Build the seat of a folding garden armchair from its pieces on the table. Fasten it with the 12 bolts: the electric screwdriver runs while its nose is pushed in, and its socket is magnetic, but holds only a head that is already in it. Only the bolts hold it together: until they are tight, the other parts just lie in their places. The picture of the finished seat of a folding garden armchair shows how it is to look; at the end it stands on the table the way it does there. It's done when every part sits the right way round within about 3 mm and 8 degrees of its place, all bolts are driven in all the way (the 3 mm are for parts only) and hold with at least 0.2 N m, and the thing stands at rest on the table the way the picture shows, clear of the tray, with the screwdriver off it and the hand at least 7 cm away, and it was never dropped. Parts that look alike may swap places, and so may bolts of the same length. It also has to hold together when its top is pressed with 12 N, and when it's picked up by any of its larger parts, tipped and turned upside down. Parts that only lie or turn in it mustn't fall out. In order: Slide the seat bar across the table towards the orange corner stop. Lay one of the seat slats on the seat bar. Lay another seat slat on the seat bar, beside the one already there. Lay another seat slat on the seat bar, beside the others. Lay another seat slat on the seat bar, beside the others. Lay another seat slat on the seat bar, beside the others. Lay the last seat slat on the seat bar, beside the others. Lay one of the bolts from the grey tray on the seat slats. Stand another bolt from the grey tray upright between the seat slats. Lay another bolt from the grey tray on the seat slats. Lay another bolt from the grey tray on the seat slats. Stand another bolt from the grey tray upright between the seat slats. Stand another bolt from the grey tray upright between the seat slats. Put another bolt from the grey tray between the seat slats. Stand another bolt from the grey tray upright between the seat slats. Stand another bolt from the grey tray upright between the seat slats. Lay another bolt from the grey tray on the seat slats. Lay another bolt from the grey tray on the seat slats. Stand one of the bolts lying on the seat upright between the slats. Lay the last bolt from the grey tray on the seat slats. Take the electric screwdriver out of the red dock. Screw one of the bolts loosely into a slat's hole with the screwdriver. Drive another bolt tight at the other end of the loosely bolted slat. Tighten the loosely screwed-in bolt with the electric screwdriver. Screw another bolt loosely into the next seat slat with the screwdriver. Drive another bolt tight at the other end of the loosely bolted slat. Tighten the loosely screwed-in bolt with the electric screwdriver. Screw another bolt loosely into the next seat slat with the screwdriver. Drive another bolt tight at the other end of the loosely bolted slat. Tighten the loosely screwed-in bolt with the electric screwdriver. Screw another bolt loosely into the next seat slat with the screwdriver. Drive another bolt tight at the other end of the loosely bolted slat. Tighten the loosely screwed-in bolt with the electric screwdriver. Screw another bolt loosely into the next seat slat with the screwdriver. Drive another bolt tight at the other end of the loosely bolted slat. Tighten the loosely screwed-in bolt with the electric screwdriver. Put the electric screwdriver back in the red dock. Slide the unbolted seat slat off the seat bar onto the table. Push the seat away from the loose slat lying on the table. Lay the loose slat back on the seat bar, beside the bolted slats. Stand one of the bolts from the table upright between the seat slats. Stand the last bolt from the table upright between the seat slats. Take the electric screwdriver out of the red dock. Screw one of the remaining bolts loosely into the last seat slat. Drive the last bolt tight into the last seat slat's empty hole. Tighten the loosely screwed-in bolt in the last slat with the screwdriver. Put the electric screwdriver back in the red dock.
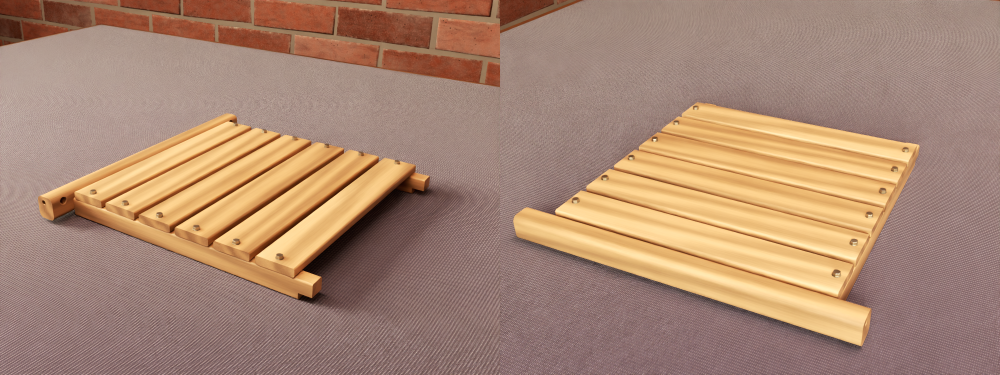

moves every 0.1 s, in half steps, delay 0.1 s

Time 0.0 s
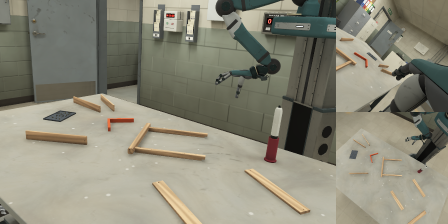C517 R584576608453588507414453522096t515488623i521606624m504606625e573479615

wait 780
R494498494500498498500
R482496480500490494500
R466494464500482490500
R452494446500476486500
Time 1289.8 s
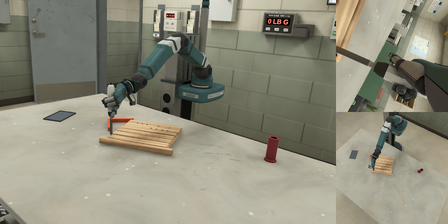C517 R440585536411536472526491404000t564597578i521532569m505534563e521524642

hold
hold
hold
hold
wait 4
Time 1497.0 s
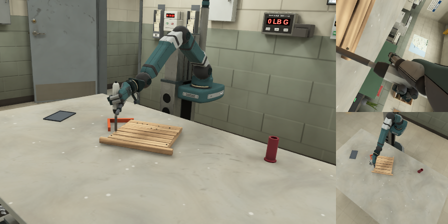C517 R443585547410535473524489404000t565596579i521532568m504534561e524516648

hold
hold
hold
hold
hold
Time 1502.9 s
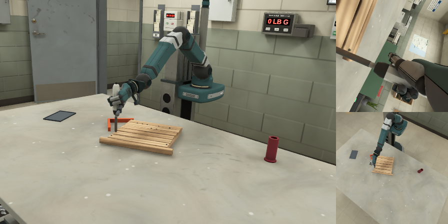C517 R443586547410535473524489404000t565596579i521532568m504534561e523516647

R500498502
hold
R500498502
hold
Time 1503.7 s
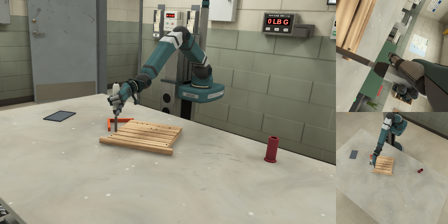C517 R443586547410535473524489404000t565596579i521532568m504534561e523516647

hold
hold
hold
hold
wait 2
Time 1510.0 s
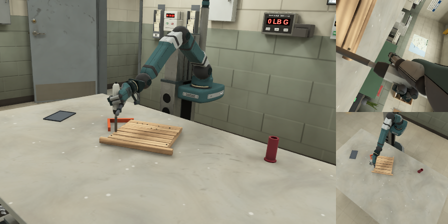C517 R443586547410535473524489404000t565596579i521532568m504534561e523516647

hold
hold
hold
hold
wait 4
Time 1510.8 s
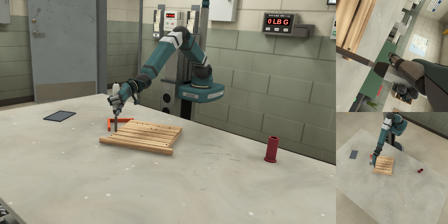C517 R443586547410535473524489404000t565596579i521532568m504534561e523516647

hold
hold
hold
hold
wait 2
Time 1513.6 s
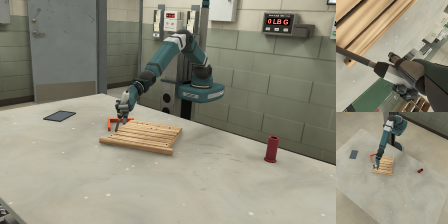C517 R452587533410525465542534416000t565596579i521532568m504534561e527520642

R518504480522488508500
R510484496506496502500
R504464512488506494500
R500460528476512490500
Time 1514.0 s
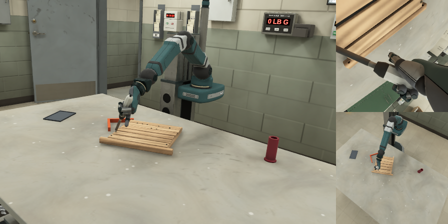C517 R455587530411526462545544423000t565596579i521532568m504534561e528522640

R508468538472514486500
R524476544472512484500
R546482548474508484500
R564488554478504486500
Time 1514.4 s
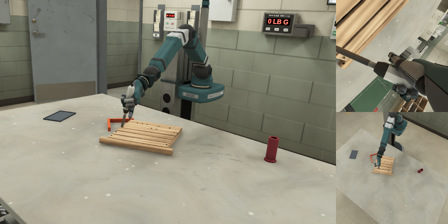C517 R460581540410528465541521411000t565596579i521532568m504534561e532511648

R572492556480502486500
R574494556480502484500
R574494554480500482500
R576494556480500482500
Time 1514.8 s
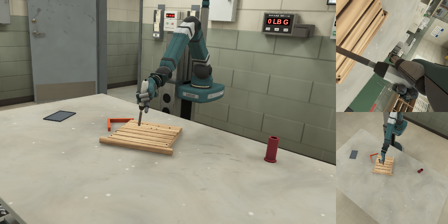C517 R474580550413531462541505409000t565596579i521532568m504534561e537503654

R568498552482500486500
R554506542486500488500
R532512528492500492500
R512514514
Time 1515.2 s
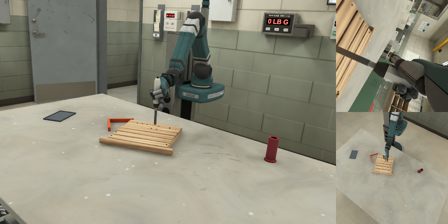C517 R487581560416535458541490409000t565596579i521532568m504534560e543496661

R502510506
R498508502
R500504500
R500504500
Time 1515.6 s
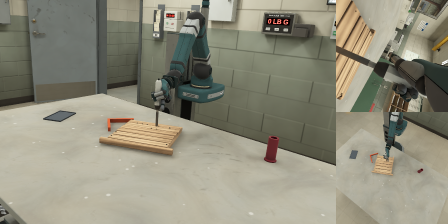C517 R487583561416535458541490409000t565596579i521532568m504534560e543497660

hold
hold
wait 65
R502502500
R502504498
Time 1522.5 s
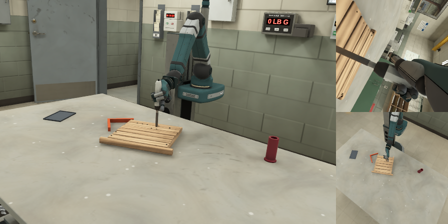C517 R487583561416535458541490409000t565596579i521532568m504534560e542497660

R502504498
R500502500
R500502502
R500502502
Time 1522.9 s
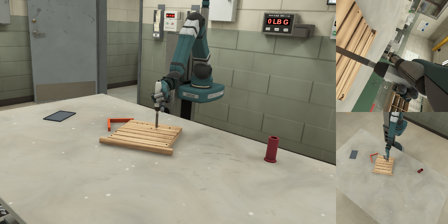C517 R487584560416535458541490409000t565596579i521532568m504534560e542497659

R500504500
hold
R500502498
R500502500
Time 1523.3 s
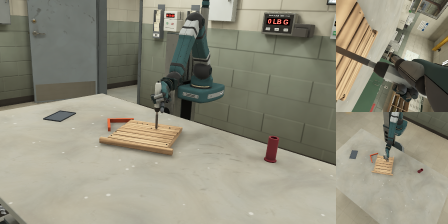C517 R487585560416535458541490409000t565596579i521532568m504534560e542498658

hold
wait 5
R502498498
hold
hold
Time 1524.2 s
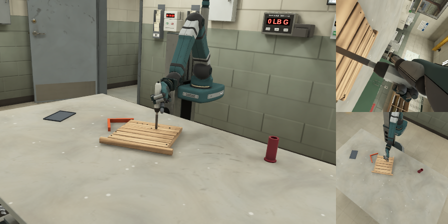C517 R487586560416535458541490409000t565596579i521532568m504534560e542498658

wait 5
R504500502
hold
hold
hold
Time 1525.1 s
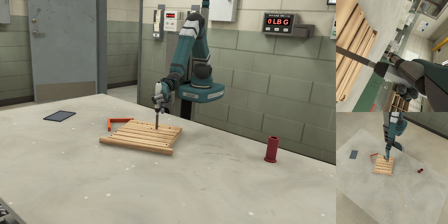C517 R487586560416535458541490409000t565596579i521532568m504534560e542498658

hold
hold
hold
hold
R502500500
R502502500
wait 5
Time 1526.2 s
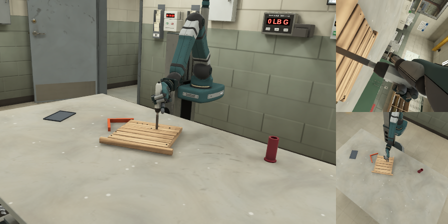C517 R488586560416535458541490409000t565596579i521532568m504534560e542498658

hold
R500498500
hold
hold
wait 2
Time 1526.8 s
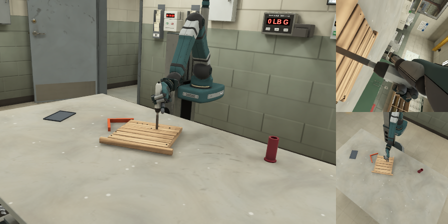C517 R488586560416535458541490409000t565596579i521532568m504534560e542498658

R500498500
hold
hold
R500496500
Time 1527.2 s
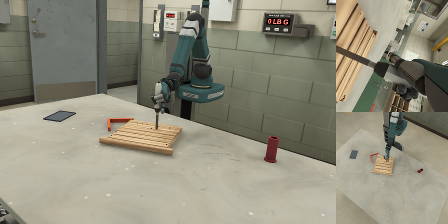C517 R487586560416535458541490409000t565596579i521532568m504534560e542498658

hold
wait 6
R502500502
hold
hold
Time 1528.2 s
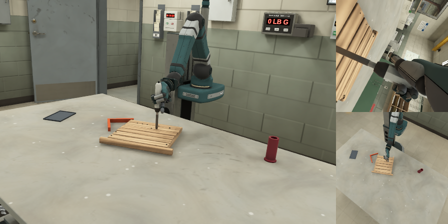C517 R487586560416535458541490409000t565596579i521532568m504534560e542498658

R500500500
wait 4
R502500500
R500502500
R500508500
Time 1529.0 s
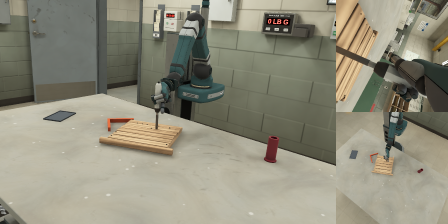C517 R487586560416535458541490409000t565596579i521532568m504534560e542498658

R498512500
R500508500
R502502500
R502498502
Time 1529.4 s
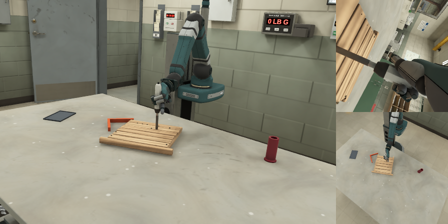C517 R487587560416535458541490409000t565596579i521532568m504534560e542498658

hold
hold
hold
hold
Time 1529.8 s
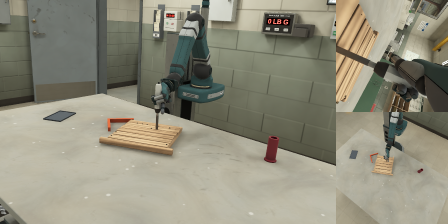C517 R487587560416535458541490409000t565596579i521532568m504534560e542498658

hold
hold
hold
hold
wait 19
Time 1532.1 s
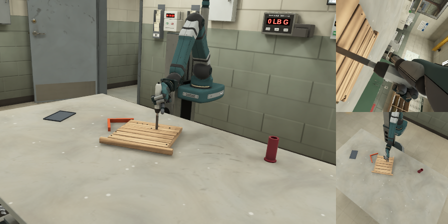C517 R487587560416535458541490409000t565596579i521532568m504534560e542498658

hold
hold
hold
hold
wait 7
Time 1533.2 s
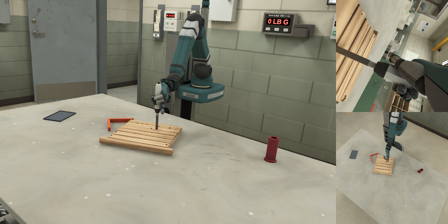C517 R487587560416535458541490409000t565596579i521532568m504534560e542498658

hold
hold
hold
hold
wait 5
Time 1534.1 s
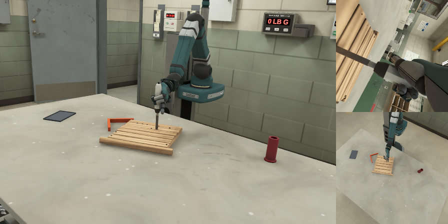C517 R487587560416535458541490409000t565596579i521532568m504534560e542498658

hold
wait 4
R500496500
R500478498
R502460496
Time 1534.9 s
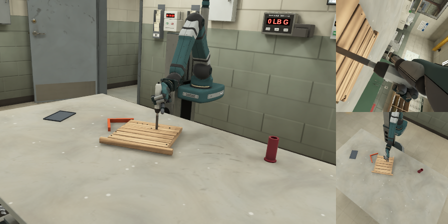C517 R487586560416535458541490409000t565596579i521532568m504534560e542498658

R508452486500498500500
R514460472500496498500
R522476448500492498500
R532486428500490500500
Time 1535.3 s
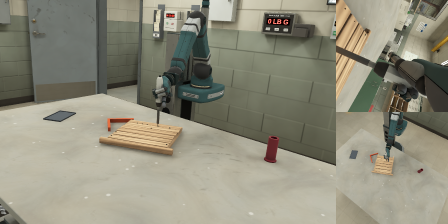C517 R490578554417535456543489411000t565596579i521532568m504534560e544496660

R538494416500488500500
R540496412500488500500
R542498414500488500500
R542502420498490498500
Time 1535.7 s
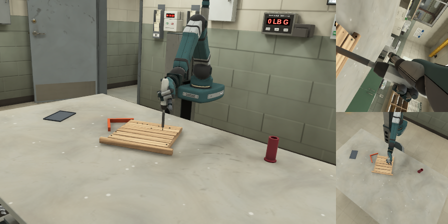C517 R496577539420534450550490414000t565596579i521532568m504534560e545500654

R538510436498492498500
R528514454500494500500
R518514476500496500500
R512510492
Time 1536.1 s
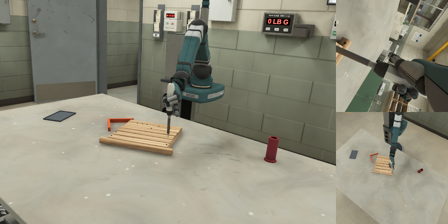C517 R502580527423534446554490416000t565596579i521532568m504534560e545507645

R506506500
R504504500
R504506500
R504506502
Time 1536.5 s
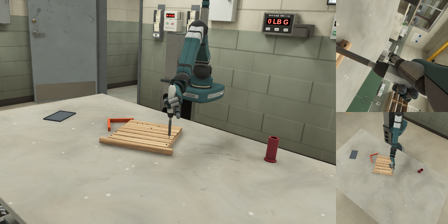C517 R502581526423534446554489417000t565596579i521532568m504534560e546507645

hold
hold
R500498500
hold
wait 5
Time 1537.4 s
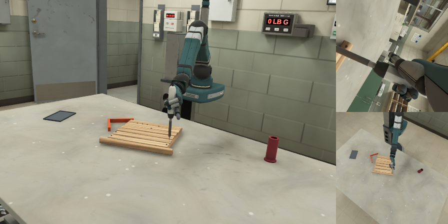C517 R503581527423534446554489417000t565596579i521532568m504534560e546508644

hold
hold
hold
hold
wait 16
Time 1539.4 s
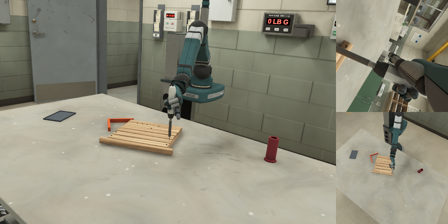C517 R503581527423534446554489417000t565596579i521532568m504534560e546508644

hold
hold
hold
hold
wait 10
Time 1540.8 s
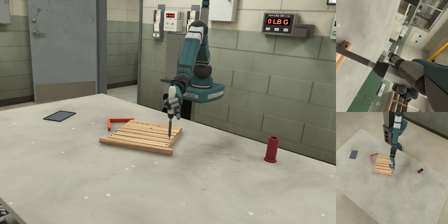C517 R503581527423534446554489417000t565596579i521532568m504534560e546508644

R502500502
hold
R502500502
R502502500
hold
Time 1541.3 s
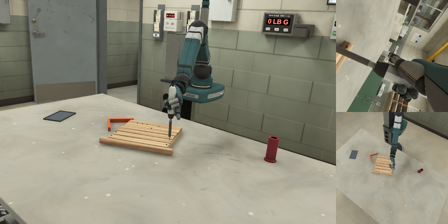C517 R503582527423534445554489417000t565596579i521532568m504534560e546508644

hold
hold
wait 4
R502500502
R502502502
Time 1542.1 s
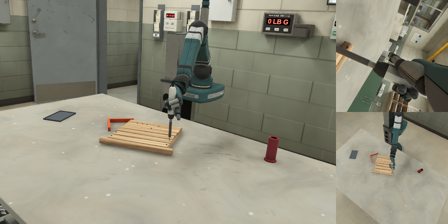C517 R503582527423534445554489417000t565596579i521532568m504534560e546508644

hold
hold
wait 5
R502500502
hold
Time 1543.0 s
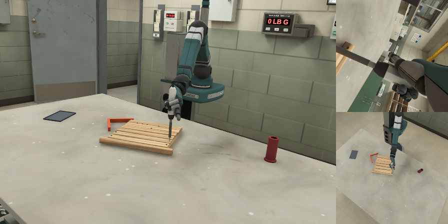C517 R503583527423534445554489417000t565596579i521532568m504534560e546508644

R500502502
hold
R500502500
hold
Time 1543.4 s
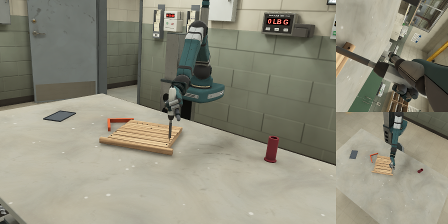C517 R503583527423534445554489417000t565596579i521532568m504534560e545508644

R502500500
hold
R500500502
hold
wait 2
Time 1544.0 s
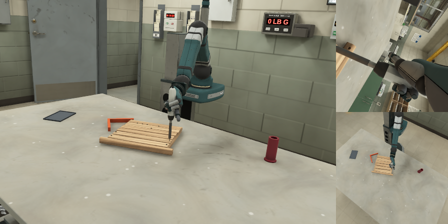C517 R503584527423534446554489417000t565596579i521532568m504534560e545508644

hold
hold
hold
hold
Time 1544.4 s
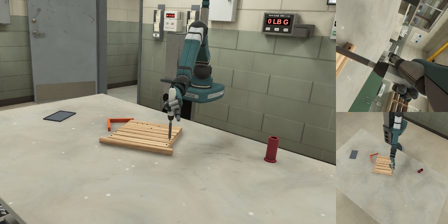C517 R503584527423534446554489417000t565596579i521532568m504534560e545508644

hold
hold
hold
hold
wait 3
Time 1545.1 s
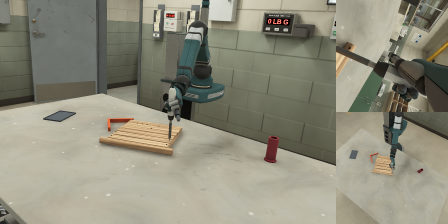C517 R503584527423534446554489417000t565596579i521532568m504534560e545508644

hold
hold
hold
hold
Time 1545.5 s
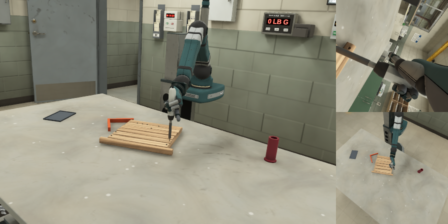C517 R503584527423534446554489417000t565596579i521532568m504534560e545508644

hold
hold
hold
hold
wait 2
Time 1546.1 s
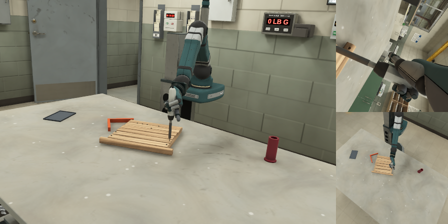C517 R503584527423534446554489417000t565596579i521532568m504534560e545508644

hold
hold
hold
hold
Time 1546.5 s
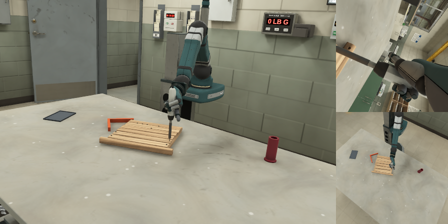C517 R503584527423534446554489417000t565596579i521532568m504534560e545508644

hold
hold
hold
hold
